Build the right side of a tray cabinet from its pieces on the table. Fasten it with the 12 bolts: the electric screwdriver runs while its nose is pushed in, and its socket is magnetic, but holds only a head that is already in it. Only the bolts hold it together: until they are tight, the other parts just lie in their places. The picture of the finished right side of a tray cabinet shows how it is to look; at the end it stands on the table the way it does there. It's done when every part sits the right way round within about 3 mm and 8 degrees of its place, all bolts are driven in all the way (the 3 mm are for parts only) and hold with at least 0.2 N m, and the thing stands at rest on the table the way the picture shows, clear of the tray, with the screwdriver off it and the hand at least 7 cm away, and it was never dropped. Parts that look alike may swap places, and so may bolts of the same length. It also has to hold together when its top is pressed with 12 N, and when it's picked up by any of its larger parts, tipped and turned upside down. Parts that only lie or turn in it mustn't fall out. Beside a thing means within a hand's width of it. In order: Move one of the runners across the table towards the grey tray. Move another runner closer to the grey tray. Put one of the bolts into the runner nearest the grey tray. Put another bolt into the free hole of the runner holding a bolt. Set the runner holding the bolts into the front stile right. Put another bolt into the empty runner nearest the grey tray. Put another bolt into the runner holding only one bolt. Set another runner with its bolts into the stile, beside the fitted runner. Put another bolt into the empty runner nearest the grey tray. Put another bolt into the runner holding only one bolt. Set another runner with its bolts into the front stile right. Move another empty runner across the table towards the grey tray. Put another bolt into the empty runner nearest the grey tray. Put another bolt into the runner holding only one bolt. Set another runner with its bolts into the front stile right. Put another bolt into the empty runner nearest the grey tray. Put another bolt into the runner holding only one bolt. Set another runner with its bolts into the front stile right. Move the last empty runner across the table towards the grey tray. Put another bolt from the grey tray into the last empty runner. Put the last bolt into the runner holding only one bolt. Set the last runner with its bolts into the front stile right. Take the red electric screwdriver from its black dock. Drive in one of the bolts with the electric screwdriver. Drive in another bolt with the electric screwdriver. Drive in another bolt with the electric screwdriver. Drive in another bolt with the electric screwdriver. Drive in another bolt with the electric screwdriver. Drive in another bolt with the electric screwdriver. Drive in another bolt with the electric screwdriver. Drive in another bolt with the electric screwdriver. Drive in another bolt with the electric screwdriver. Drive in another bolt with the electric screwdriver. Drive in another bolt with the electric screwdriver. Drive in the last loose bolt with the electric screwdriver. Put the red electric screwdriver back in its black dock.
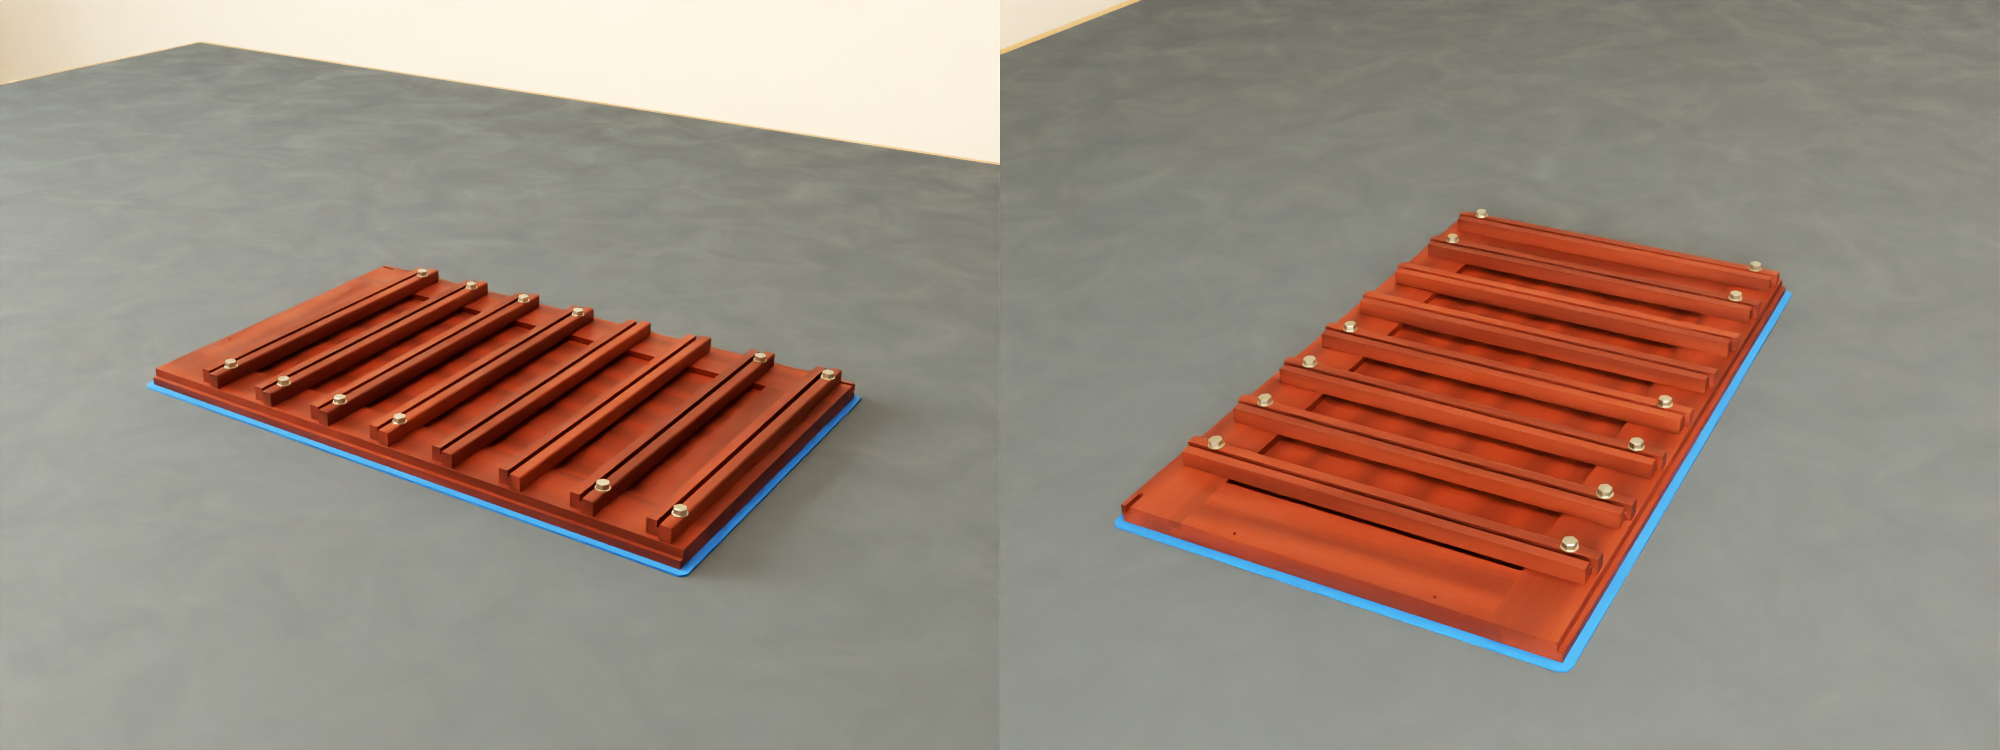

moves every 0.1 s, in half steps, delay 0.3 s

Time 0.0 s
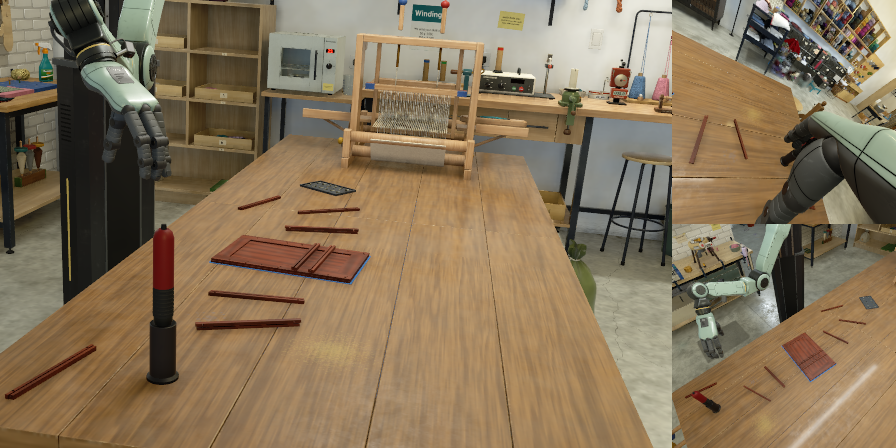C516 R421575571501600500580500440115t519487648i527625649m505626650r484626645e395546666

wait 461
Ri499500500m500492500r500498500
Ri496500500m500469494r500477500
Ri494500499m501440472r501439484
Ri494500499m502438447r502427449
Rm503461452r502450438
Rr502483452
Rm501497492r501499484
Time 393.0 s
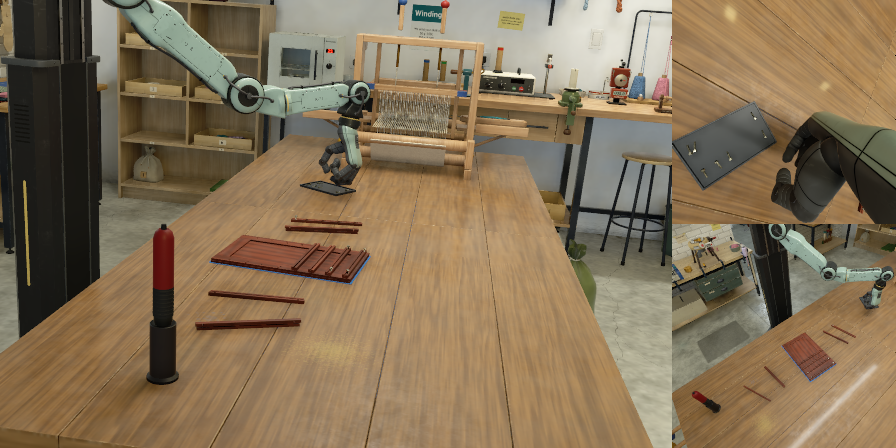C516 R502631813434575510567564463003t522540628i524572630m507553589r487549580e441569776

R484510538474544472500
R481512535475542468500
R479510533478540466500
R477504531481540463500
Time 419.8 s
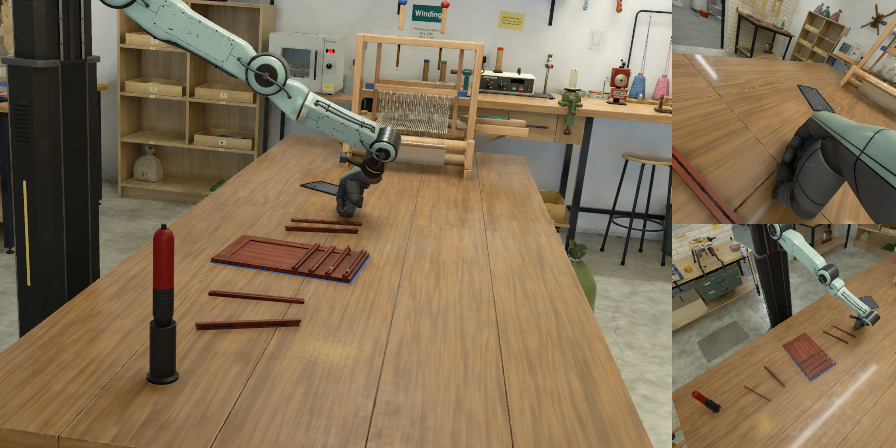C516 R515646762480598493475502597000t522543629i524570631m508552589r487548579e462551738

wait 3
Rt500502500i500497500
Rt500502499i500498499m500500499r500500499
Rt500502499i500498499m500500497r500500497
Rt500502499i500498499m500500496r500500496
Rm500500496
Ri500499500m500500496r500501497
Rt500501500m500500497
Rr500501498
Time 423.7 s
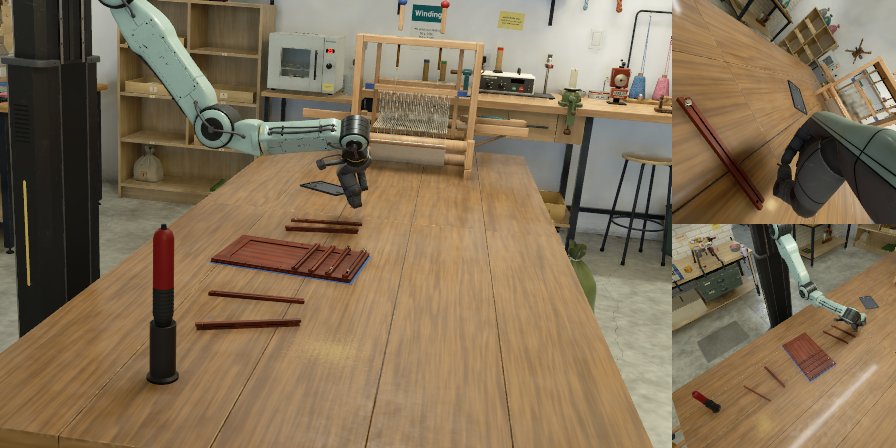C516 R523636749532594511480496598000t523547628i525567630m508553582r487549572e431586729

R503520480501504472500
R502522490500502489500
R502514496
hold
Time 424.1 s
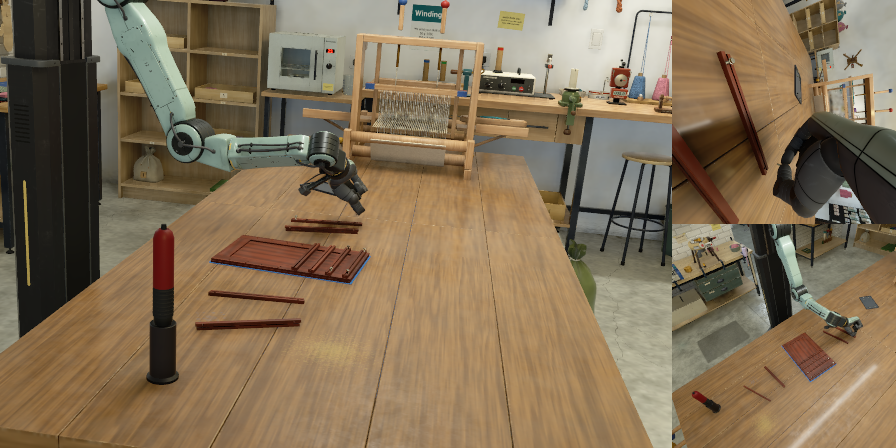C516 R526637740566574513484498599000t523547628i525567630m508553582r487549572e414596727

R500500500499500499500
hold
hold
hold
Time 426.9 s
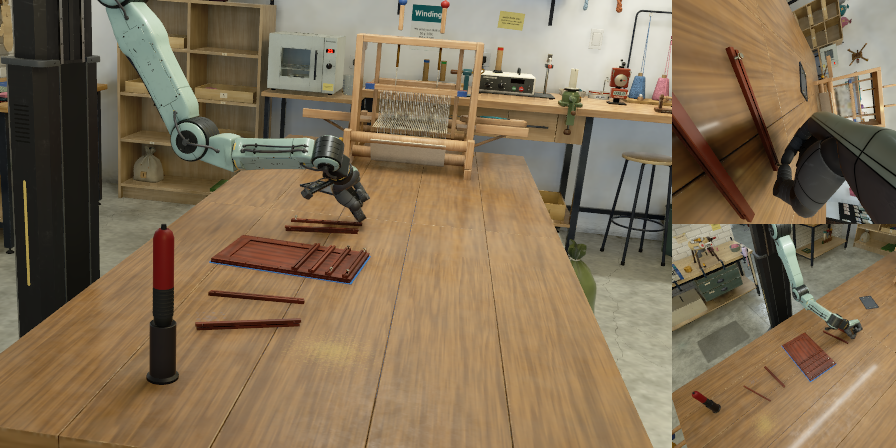C516 R527641740558581510484499599000t523547628i525567630m508553582r487549572e419593727

R500500500
hold
hold
hold
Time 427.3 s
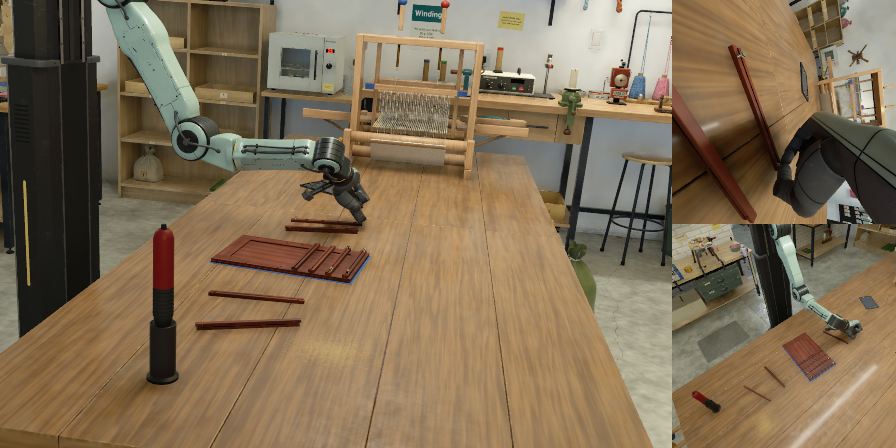C516 R527642740558581510483499599000t523547628i525567630m508553582r487549572e420593727

hold
hold
R499500499500500494500
R496500498503500480500
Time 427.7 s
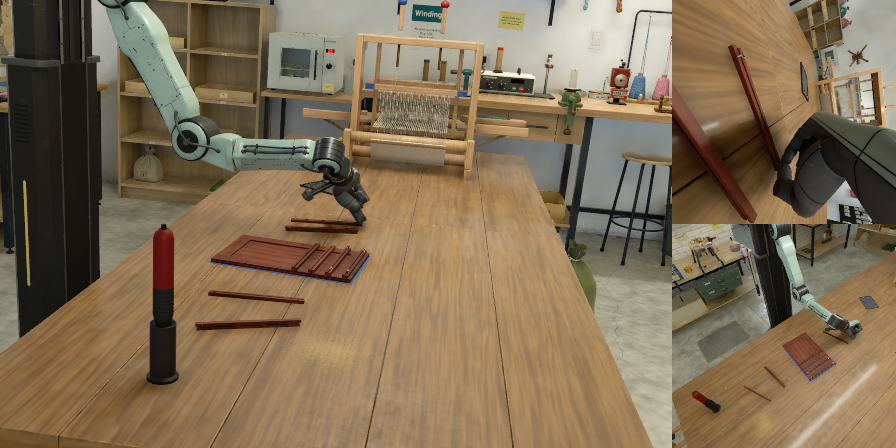C516 R527642740558581510483499599000t523547628i525567630m508553582r487549572e420593727

R494502500505500470500
R492502500504500469500
R494500500504500469500
R494502500505500470500
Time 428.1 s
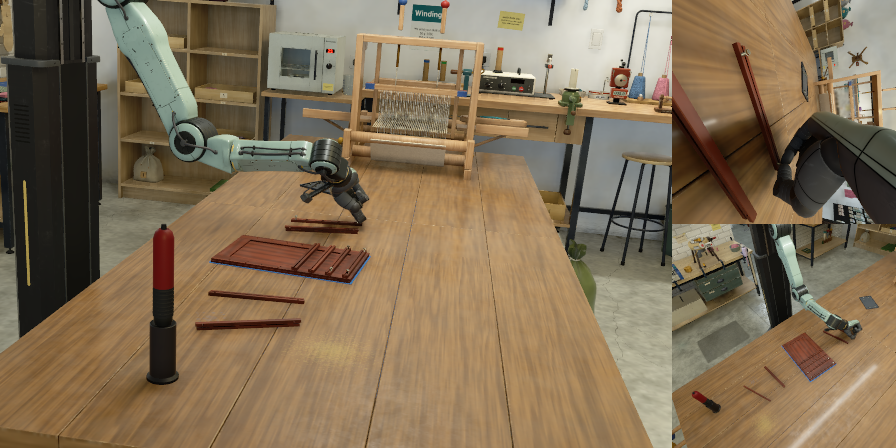C516 R527642740563577511483499599000t523547628i525567630m508553582r487549572e417594727

R496504498505500470500
R494504497505500470500
R494502500505500476500
R497502500503500486500
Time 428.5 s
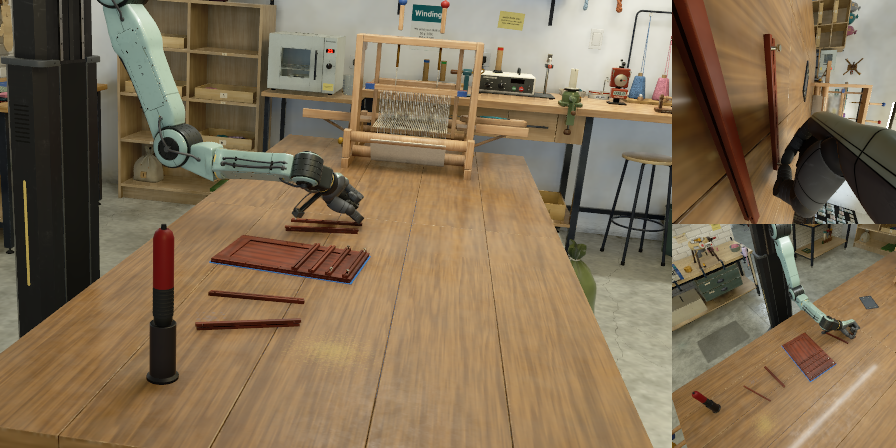C516 R526641740580558514483500599000t523547628i525567630m508553582r487549572e406599729

hold
hold
hold
hold
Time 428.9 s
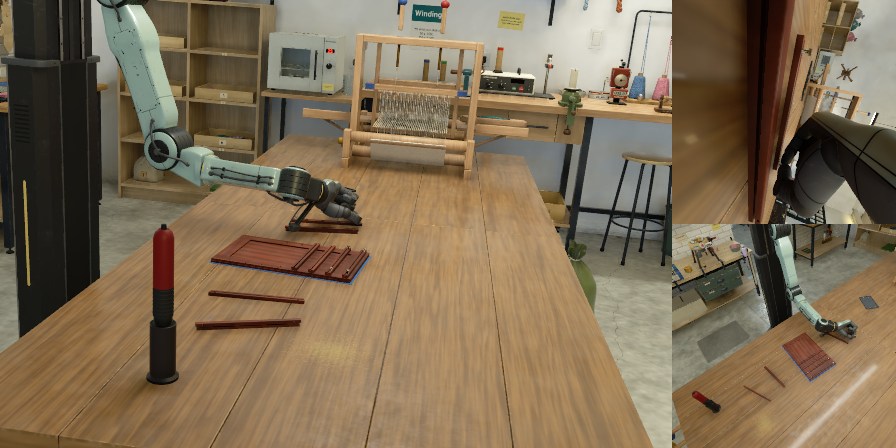C516 R526641740588545515483499599000t523547628i525567630m508553582r487549572e403601729

hold
hold
hold
Rt500501500i500499500
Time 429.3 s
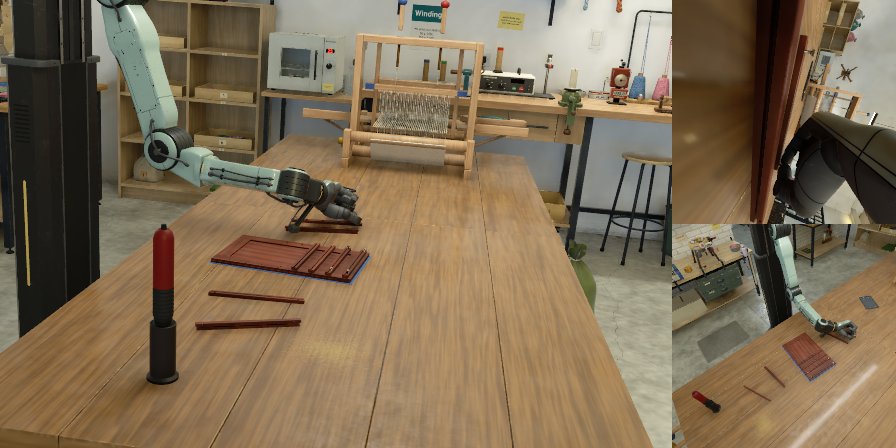C516 R526641740588545515483499599000t523547628i525567630m508553582r487549572e403601729

Rt500499500i500501500
hold
Rt500498500i500502500
Rt500497500i500503500m500500501r500500501
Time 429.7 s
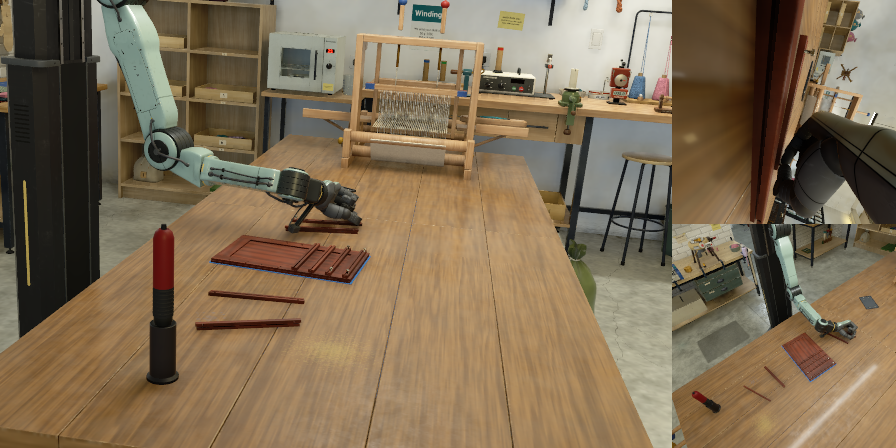C516 R526641740588545515483499599000t523547628i525567630m508553582r487549572e403601729

Rt500497500m500500503r500499503
Rm500500505r500499505
Rm500500505r500499505
Rm499500504r500500504
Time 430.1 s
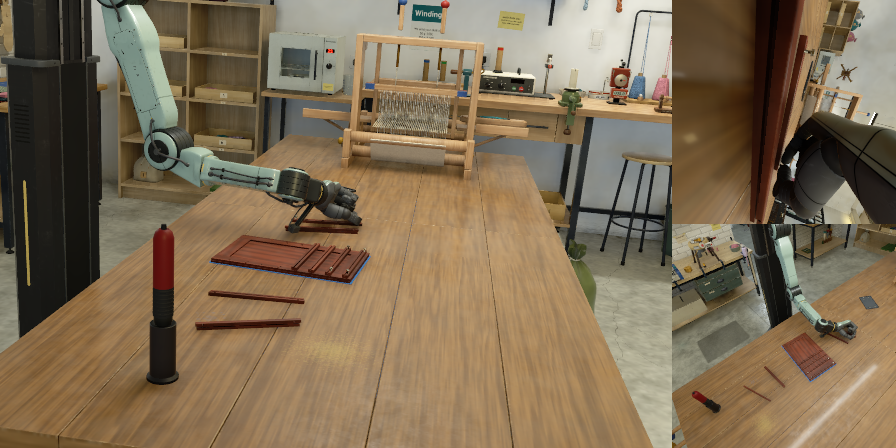C516 R526641740588545515483499599000t522545628i525569630m508553582r487549573e403601729

hold
hold
Rm500500501r500500501
hold
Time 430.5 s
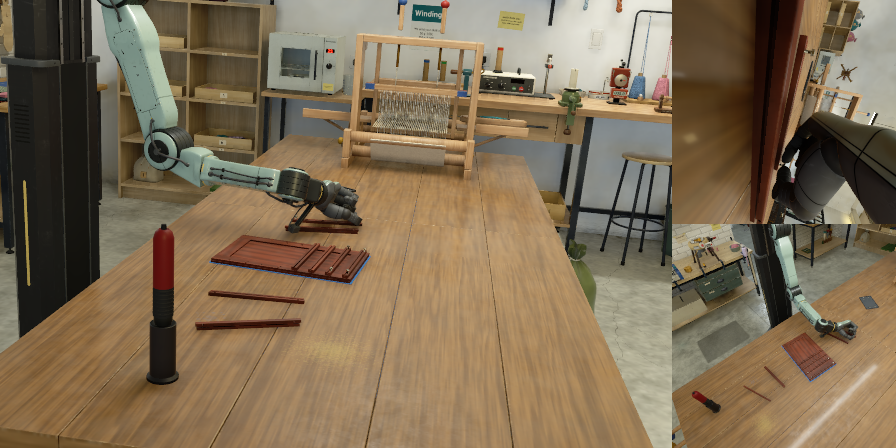C516 R526641740588545515483499599000t522543628i525570630m508552588r487548578e403601729

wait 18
R499490501
R497478503501500501500t500499500i500501500
R496474504502504514500
R493478504505508531500i499501500
R491482505507510545500
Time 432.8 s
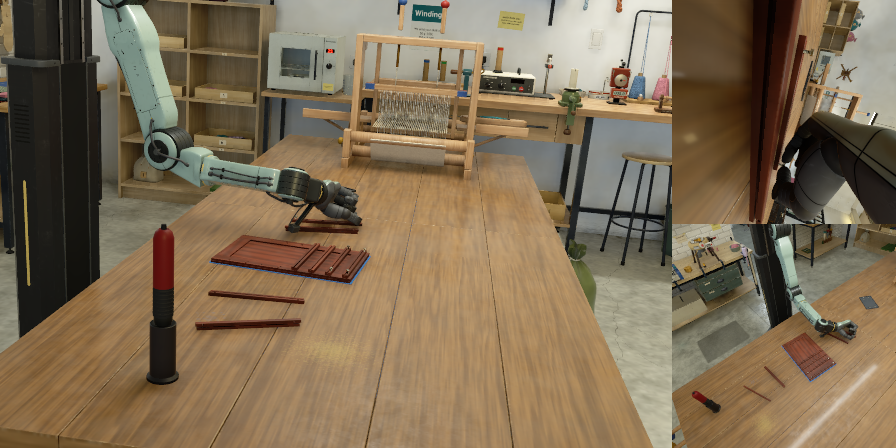C516 R526641740588545515483499599000t522543628i525570630m508552589r487548580e403601729

R488484508509512553500t500499500
R487490510509518555500i500501500
R488494508506522555500
R487498507503524552500t500499500i500501500
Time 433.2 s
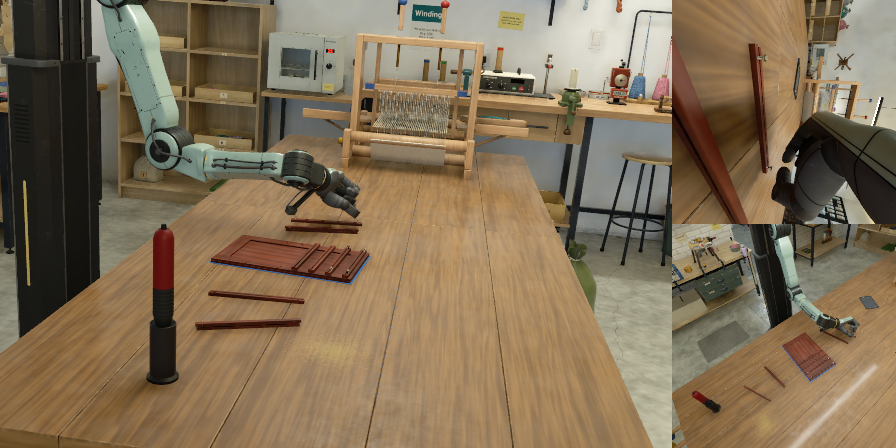C516 R524636740577562513489493599001t522542628i524571630m508552589r487548580e404600729

R487498507502528551500
R489500505500532550500t500498500i500501500
R489498505497534547500
R489498503496538545500i500501500
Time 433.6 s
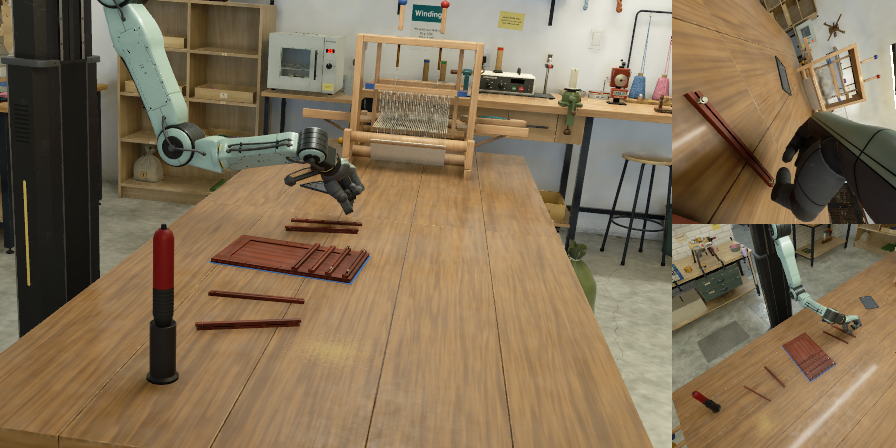C516 R519636742543590505512489599002t522541628i524572630m508552589r487548580e413597730

R489498503493542542500
R490498504492544538500t500499500i500501500
R491496503492544535500
R491496503492546532500t500499501i500501500
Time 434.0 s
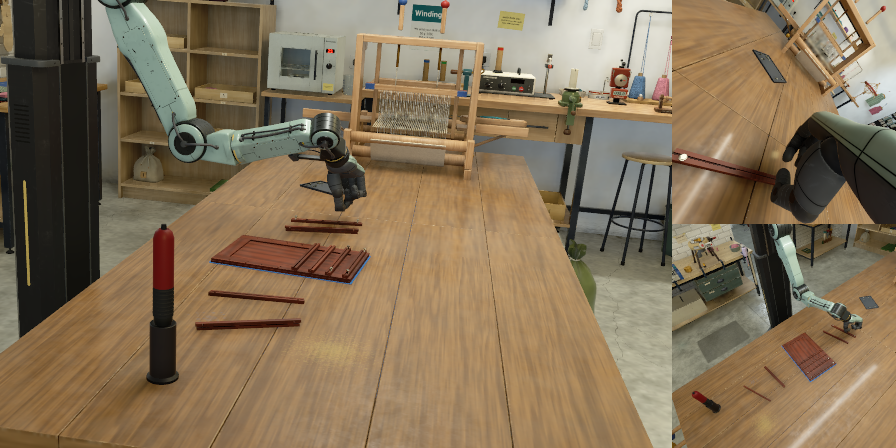C516 R516637742513599497537498593004t522539628i524573630m508552589r487548580e418595731

R491494503489548529500
R492494500488550525500t500499500i499502500
R492492500487552521500i499501500
R492492500487554518500t500499500i499501500
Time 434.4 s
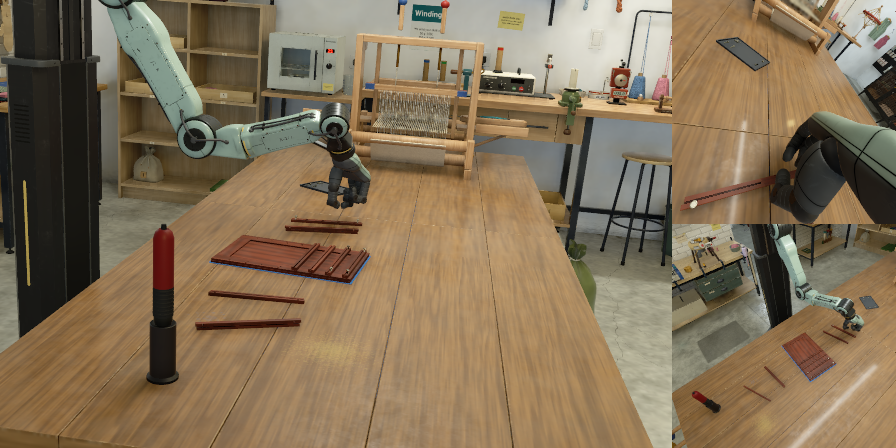C516 R512636743483598491564518574005t522539628i524574630m508552589r487548580e422592733

R494494500485554517500
R496494498486554514500
R494496500486554511500t500499500i500501500
R493498498486556505500
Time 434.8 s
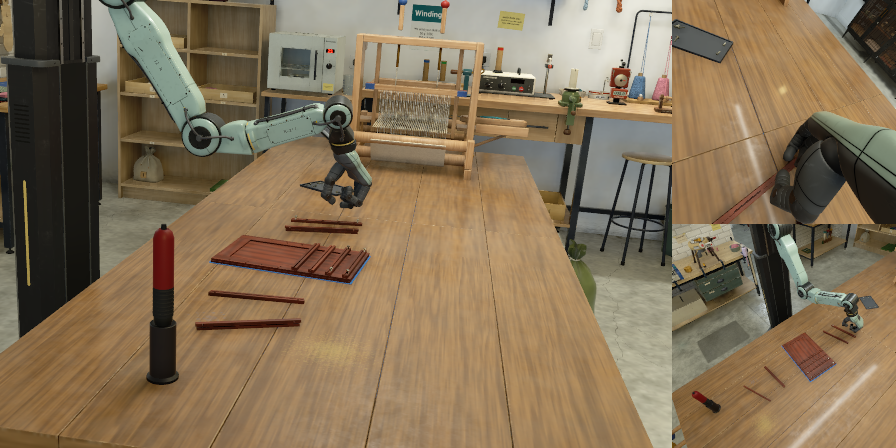C516 R510635742463593493583536542007t522538628i524575630m508552589r487548580e424592736

R493498498484556501500
R493500496483556500500
R494502497484556498500
R494504497485554495500
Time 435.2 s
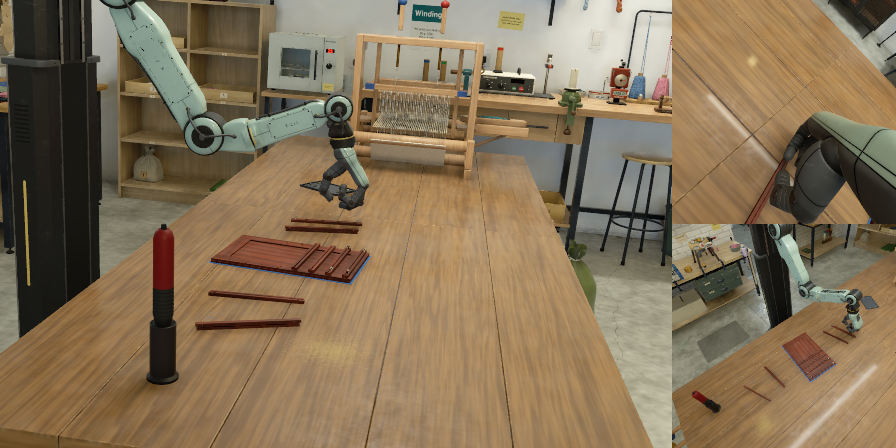C516 R508634742455589502589545500008t522537629i524576630m508552589r487548580e424592739

R494504497483554491500
R492504497485554487500
R492506497485554487500
R493504496485552484500
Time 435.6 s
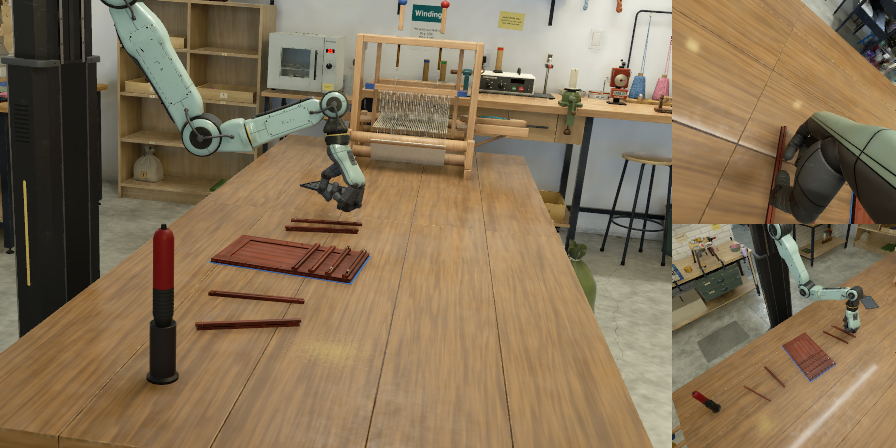C516 R507634741460591511578540452008t522537629i524576630m508552589r487548580e421594743

R494502497485552481500
R492500497485552478500
R492498497486550477500
R492494497486550474500
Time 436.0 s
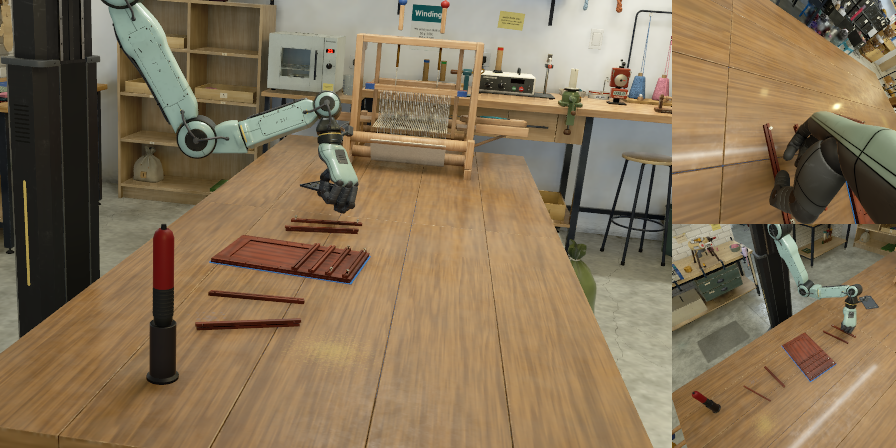C516 R506635741474596514559527424008t522537629i524576630m508552589r487548580e417595745

R490492498485550473500
R493496498488542476500
R494506500491534479500
R496520498493522487500
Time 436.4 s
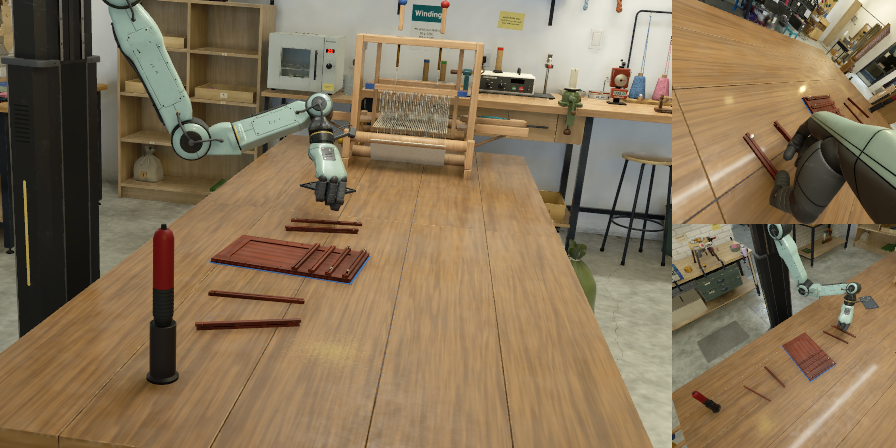C516 R505634739497600509527510404008t522537629i524576630m508552589r487548580e413597748

R499530499
R500524500
hold
hold
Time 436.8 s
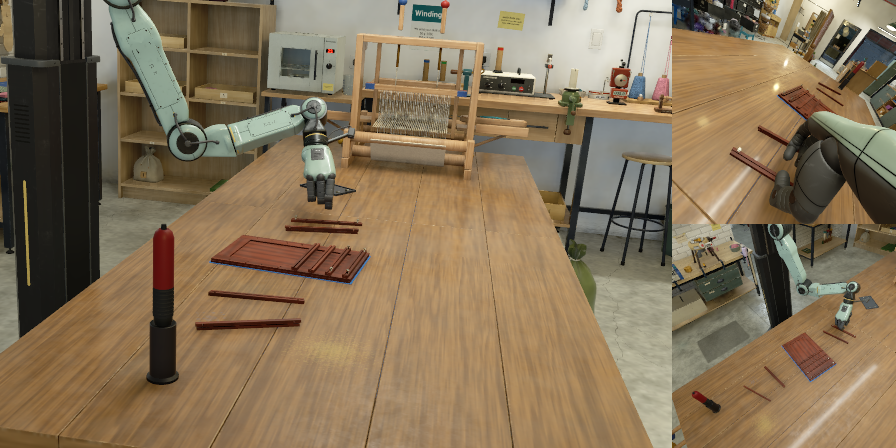C516 R504637739515599500502500400008t522537629i524576630m508552589r487548580e410598750

hold
hold
hold
hold
hold
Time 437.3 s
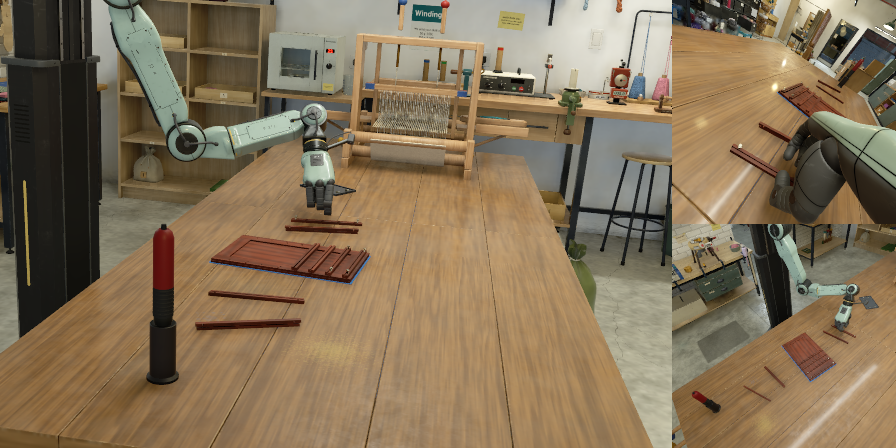C516 R504639739514599500502500400008t522537629i524576630m508552589r487548580e409599750

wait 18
R500510500
R500520500
R499526499
R499526499
R500522500
R500518500
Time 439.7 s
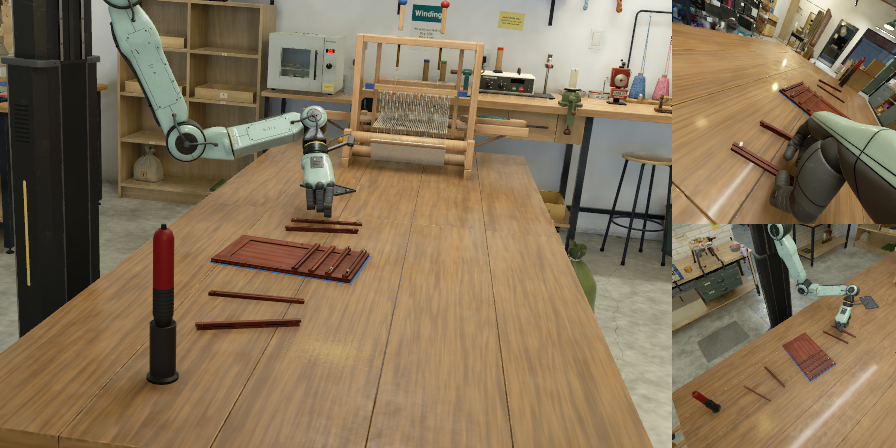C516 R504641739514599500502500400008t522537629i524576630m508552589r487548580e409599750

R500510500
hold
hold
hold
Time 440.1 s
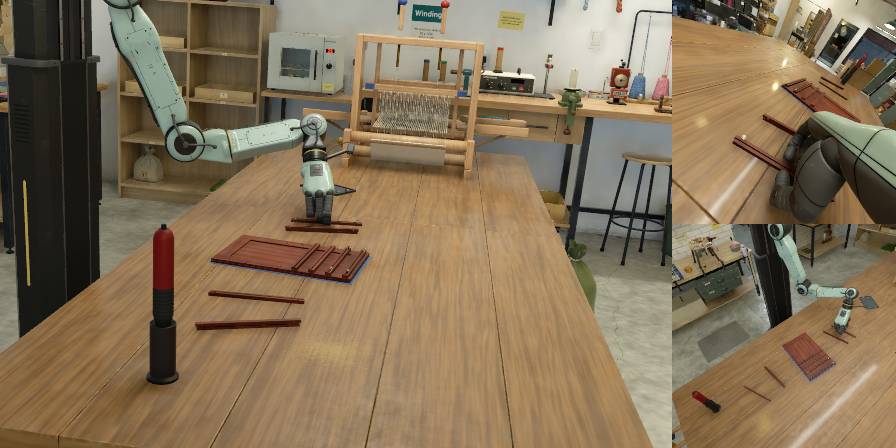C516 R504646739514599500502500400008t522537628i524576630m508552589r487548580e408599749

hold
Rt500500501
Rt500502500i500498500
Ri500499500
Rt500504499i500496499m500500497r500500498
Rt501506498i501495498m500500496r500500496
Ri501495498
Ri501496499m500500496r500500496
Rt500503499i500497499m500500496r500500497
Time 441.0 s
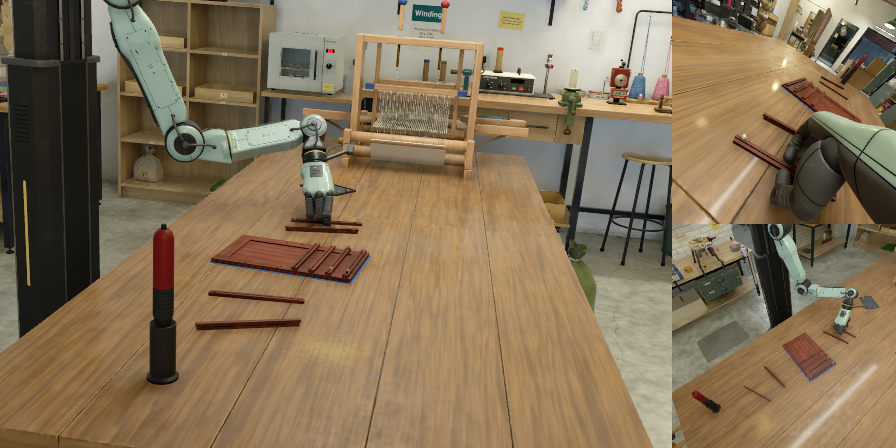C516 R504646739514599500502500400005t522539628i524574630m508552588r487548579e408599749

Ri500497499r500500497
Rt500504499i500496499m500500496r500501497
Rm500500496r500501497
Rt500504499i501495499r500501497
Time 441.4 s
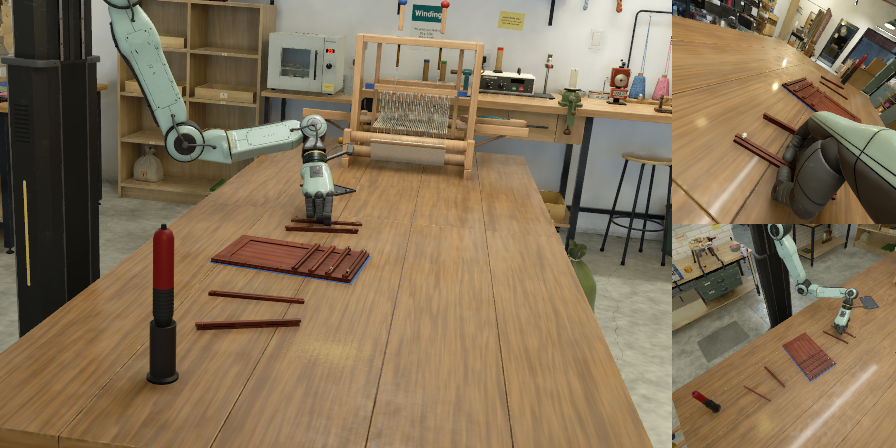C516 R504646739514599500502500400000t523543627i524571629m508552582r487549574e408599749

Rt500505499m500501497r500501497
Rr500501497
R500500500i501495498m500501498r500501498
Ri501494498r500502498
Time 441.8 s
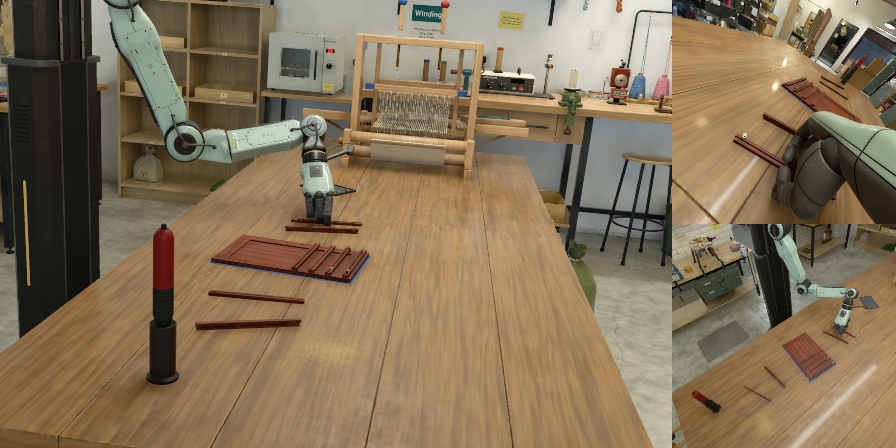C516 R504646739514599500502500400000t523543627i525570630m508553578r487550570e408599749

R500500500t500506498
R501498501
hold
Ri501494497
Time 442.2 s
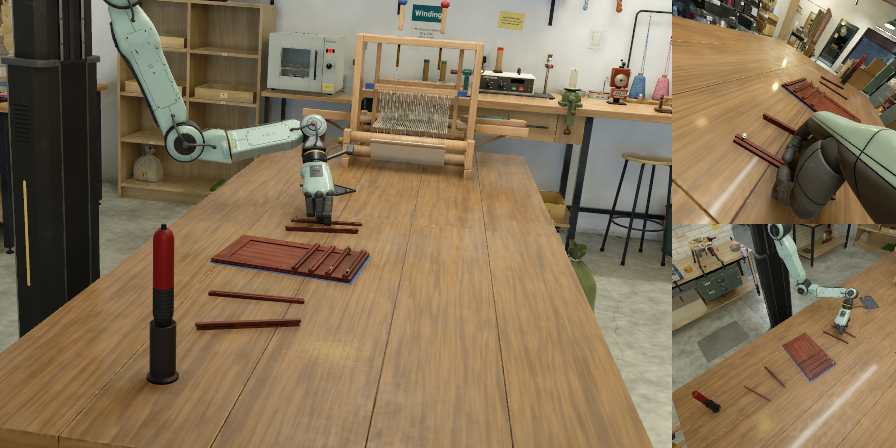C516 R504646739514599500502500400000t523543628i525570630m508554576r487552567e408599749

R500498500
hold
R501498499
hold
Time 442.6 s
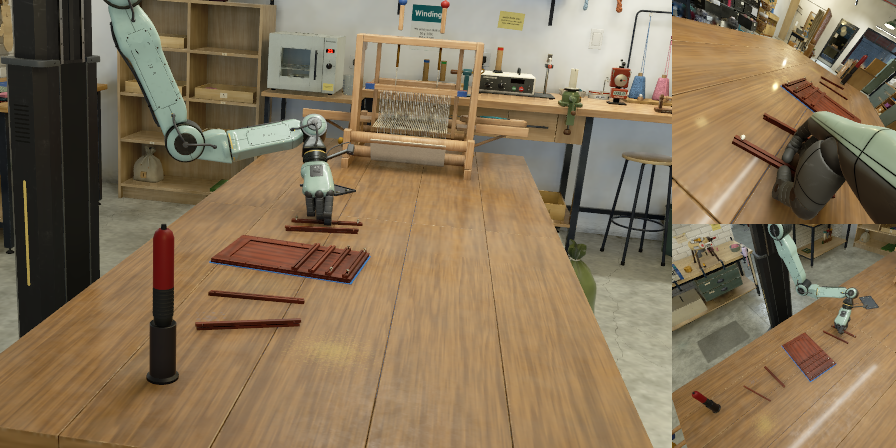C516 R504646739514599500502500400000t522544628i525570631m508554576r487552567e408599750

hold
hold
hold
hold
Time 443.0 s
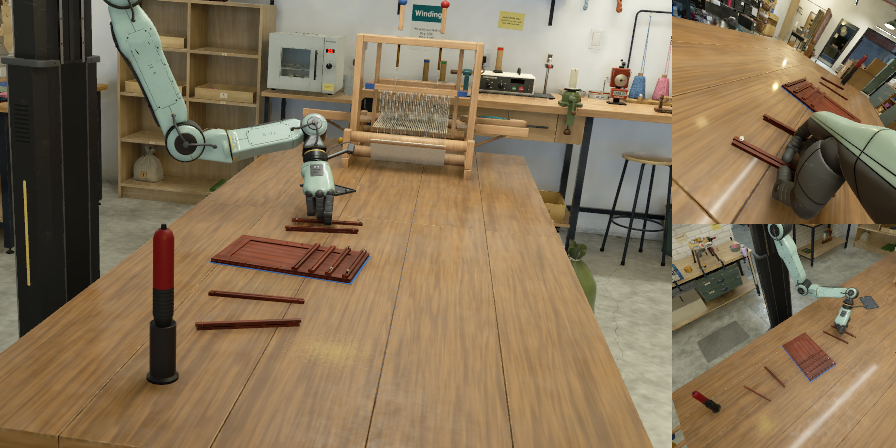C516 R504645739514599500502500400000t522544628i525570631m508554576r487552567e409599750

hold
hold
hold
R499494501
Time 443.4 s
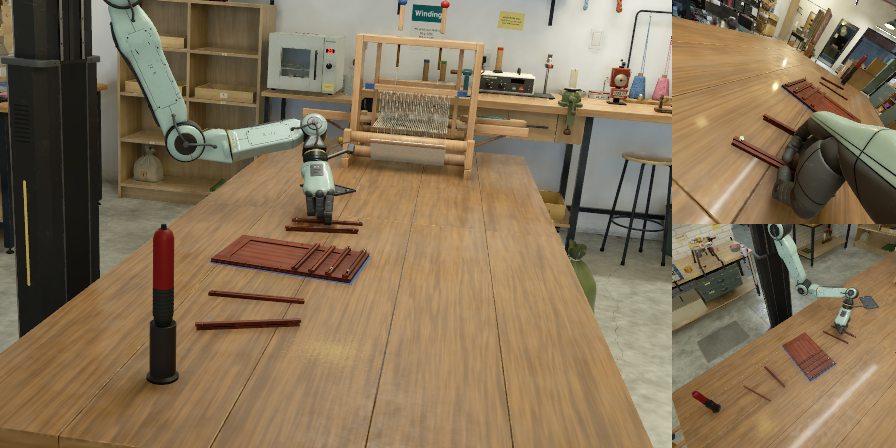C516 R504645739514599500502500400000t522544628i525570631m508554576r487552567e409599750

R499482501
R499470499
R499460493
R499460487503496503500t501505497
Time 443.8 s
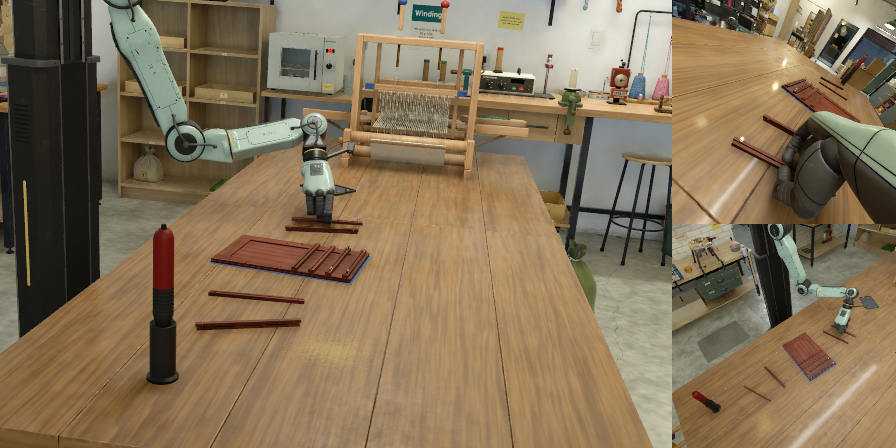C516 R504644739514599500502500400000t522544628i525570631m508554576r487552567e409599750

R498466480507488507500
R496476473510484510500
R495484469511484512500t501505498
R495488466511484512500
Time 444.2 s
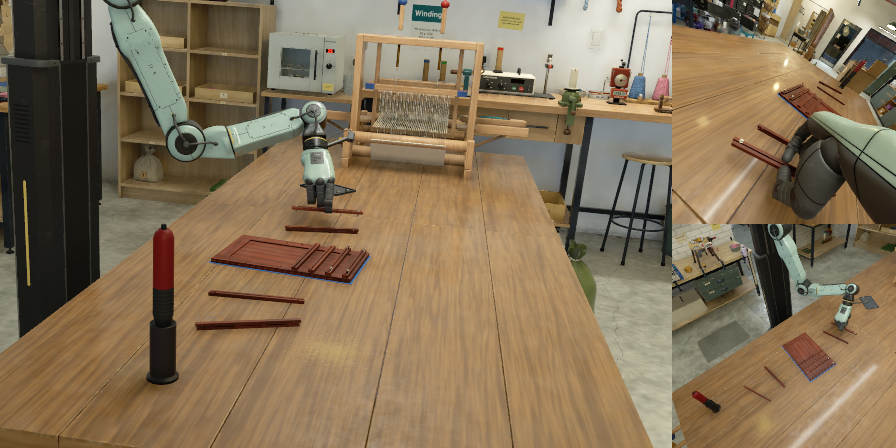C516 R504636737513599502505501400000t522544628i525570631m508554576r487552567e409599749

R495490466512484510500
R494494464511482509500t501506498i501493497
R494498464510482507500
R494500464511482506500
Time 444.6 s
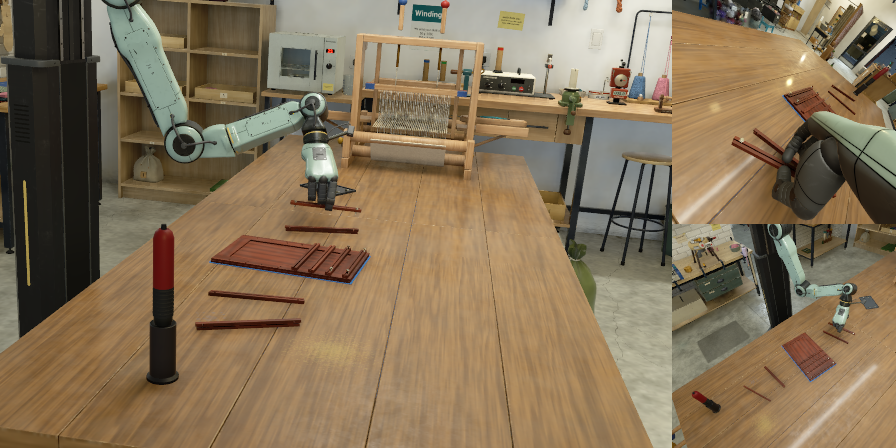C516 R503633730504599512517511402000t523544628i525570631m508554576r487552567e410599745

R494500464511480506500i501493496
R494500464510480504500
R492500463511482503500
R492498463510482502500
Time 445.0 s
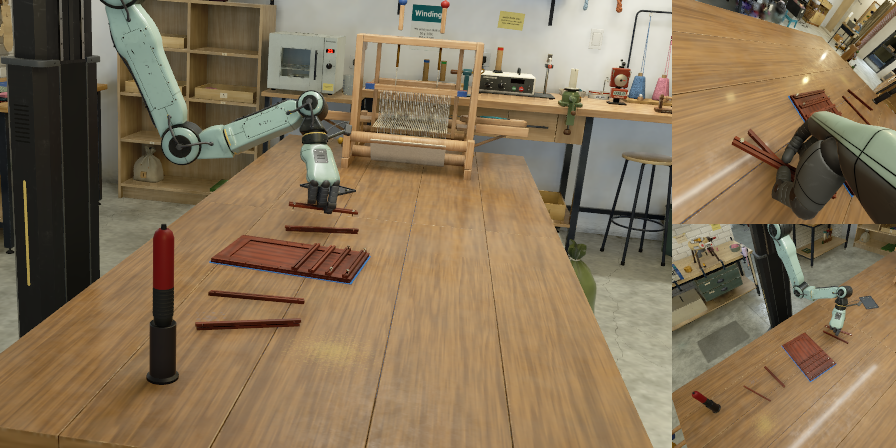C516 R501632723496598520530521407000t523543629i524570631m508554576r487552567e410599741

R492498466508482500500
R492498466508482500500
R492496466510480499500
R492494466509480497500
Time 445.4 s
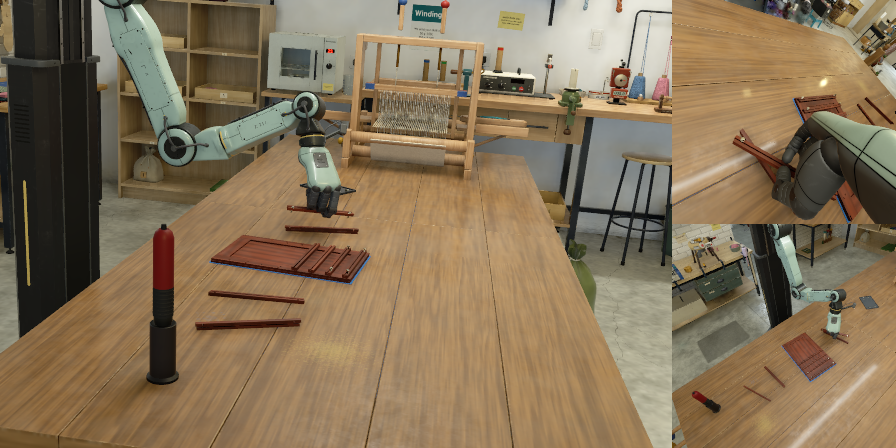C516 R499632715490596527542528414000t523543629i524570631m508554576r487552567e409599736

R491496464507482496500
R491496464507482496500
R491494464506482494500
R491492464504482493500
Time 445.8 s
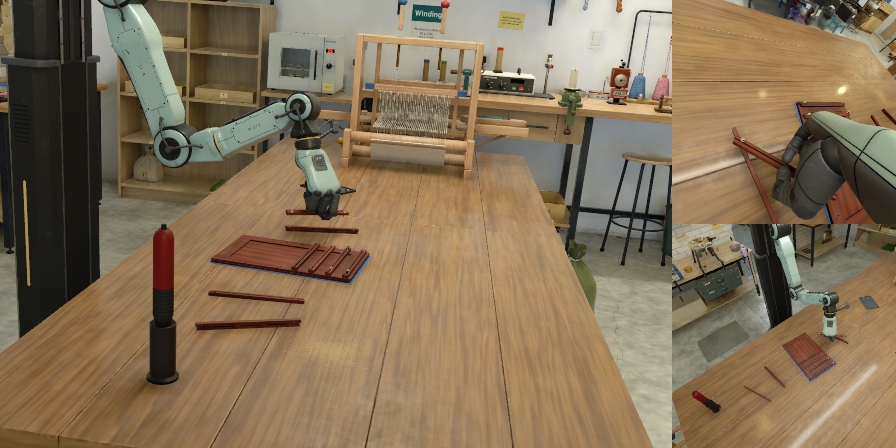C516 R498631708487594531555533423000t523543629i524570631m508554576r487552567e408599732

R490494466504482493500
R491494464504484493500
R491494464503484492500
R490494466502484490500
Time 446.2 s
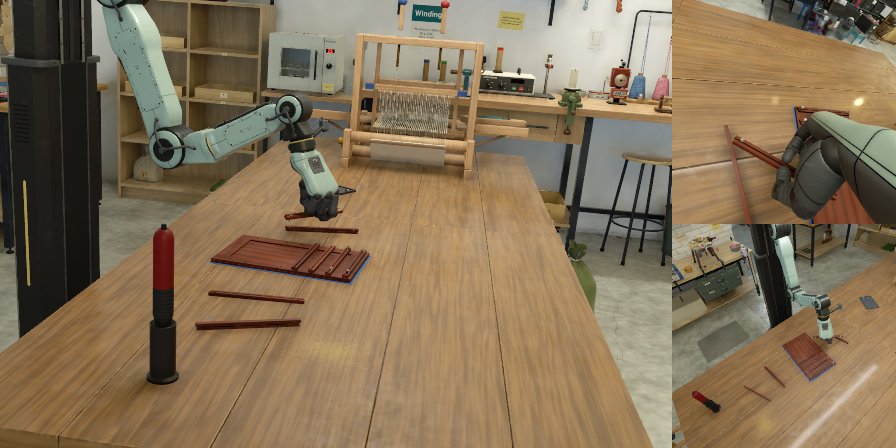C516 R496630699486593534568534435000t523543629i524570631m508554576r487552567e406599727

R490494466503484489500
R490494466502484487500
R490496466499484487500
R491496464497486489500
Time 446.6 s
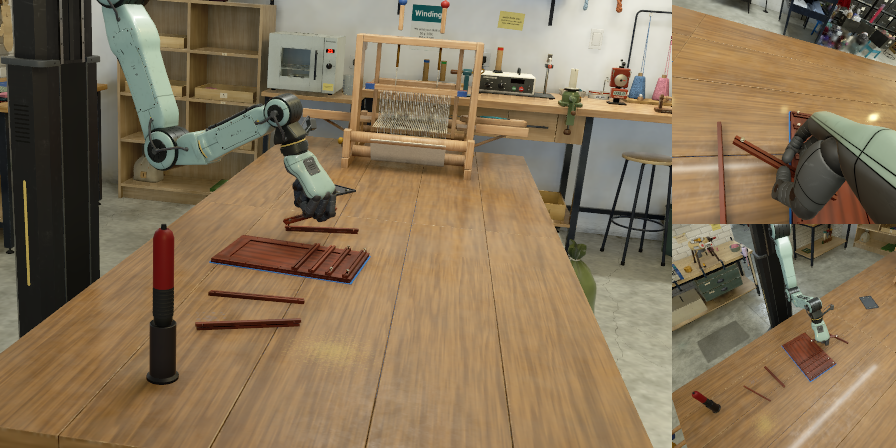C516 R494628692488593535578530445000t523543629i524570631m508554576r487552567e404599723

R491496464497486489500
R488496464498486486500
R487496466498488486500
R488498467495488486500
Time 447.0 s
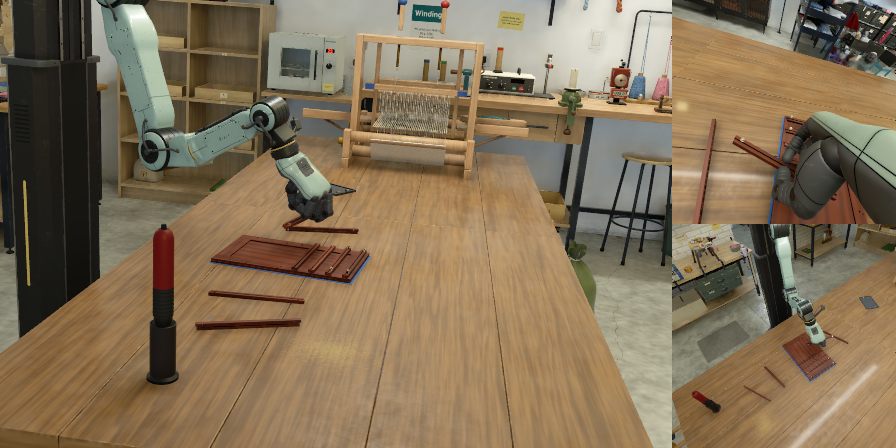C516 R492628685492594533585523453000t523543629i524570631m508554576r487552567e402600721

R488500467493488487500
R488502467493488487500
R488506467493490484500
R488512467492490486500
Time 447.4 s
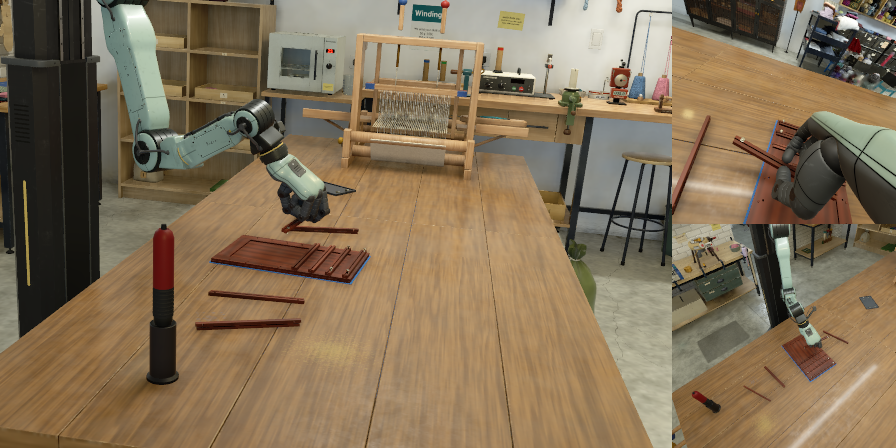C516 R490627676500596529592511463000t523543629i524570631m508554576r487552567e397600719

R489516469492492488500
R488520470492494488500
R488524473490494487500
R489526474492494488500
